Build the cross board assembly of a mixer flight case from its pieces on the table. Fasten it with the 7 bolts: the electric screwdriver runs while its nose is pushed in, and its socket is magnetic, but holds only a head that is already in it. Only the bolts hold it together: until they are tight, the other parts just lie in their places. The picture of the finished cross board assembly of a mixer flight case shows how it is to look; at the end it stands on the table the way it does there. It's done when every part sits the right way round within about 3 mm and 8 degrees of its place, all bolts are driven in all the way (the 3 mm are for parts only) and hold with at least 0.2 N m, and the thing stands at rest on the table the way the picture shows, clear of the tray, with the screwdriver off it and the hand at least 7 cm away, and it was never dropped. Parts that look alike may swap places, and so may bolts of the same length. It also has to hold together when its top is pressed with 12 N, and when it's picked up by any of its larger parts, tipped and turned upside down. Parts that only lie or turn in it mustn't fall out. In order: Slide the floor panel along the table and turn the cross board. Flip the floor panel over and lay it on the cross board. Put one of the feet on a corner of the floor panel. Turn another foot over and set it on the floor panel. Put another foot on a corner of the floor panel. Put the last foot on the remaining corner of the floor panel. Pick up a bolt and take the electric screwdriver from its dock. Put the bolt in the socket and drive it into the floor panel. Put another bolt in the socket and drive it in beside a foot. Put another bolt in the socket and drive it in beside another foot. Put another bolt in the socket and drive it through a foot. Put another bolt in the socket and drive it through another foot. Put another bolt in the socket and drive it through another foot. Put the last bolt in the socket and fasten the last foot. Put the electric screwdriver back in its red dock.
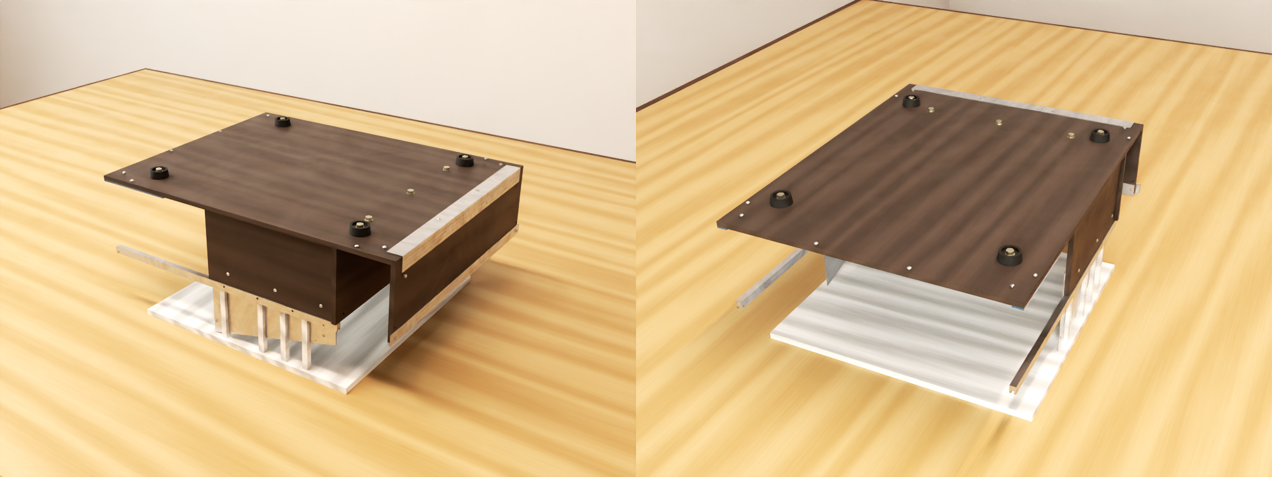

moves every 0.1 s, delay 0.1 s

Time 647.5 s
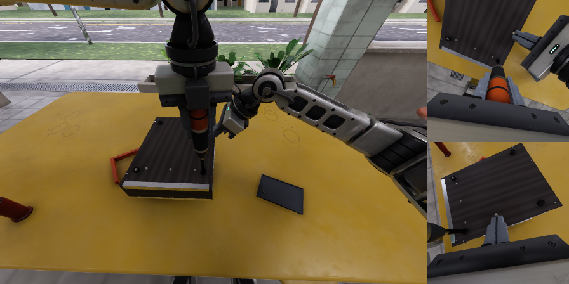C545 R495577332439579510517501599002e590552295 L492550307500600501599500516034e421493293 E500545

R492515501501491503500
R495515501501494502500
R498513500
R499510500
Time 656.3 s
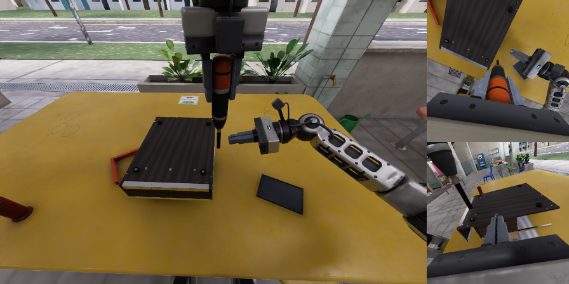C545 R511576329403523504505500600002e605573267 L504534317500600500598500520034e436489294 E500545

R508504498501500510500 L522504522
R505502499500500506500 L516504515501501499500
R503501499500500504500 L510502509
L504501504
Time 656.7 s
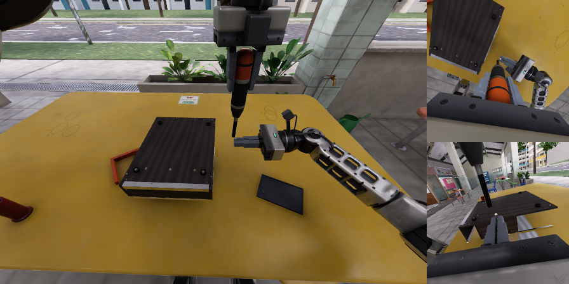C545 R515578328400508505505500600002e604578262 L514535327500600500599500517034e450492296 E500545

hold
hold
R499500500
hold
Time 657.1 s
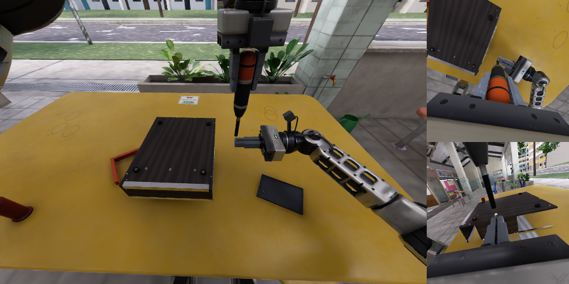C545 R515578328400506505505500600002e603579261 L515536328500600501599499516034e451493296 E500545

hold
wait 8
R500496500
R500491499
R500489499
